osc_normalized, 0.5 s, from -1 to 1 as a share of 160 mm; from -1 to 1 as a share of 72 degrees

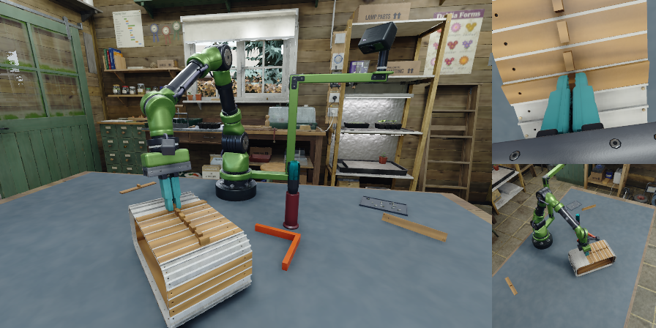R 420 -54 140, 12 14 -98, 73 -69 0, 7. Camera 864 198 366, -95 -17 -26, -18 98 0

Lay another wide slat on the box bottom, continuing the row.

[0.006, 0.003, -0.017, -0.083, 0.072, 0.000, 1.00]
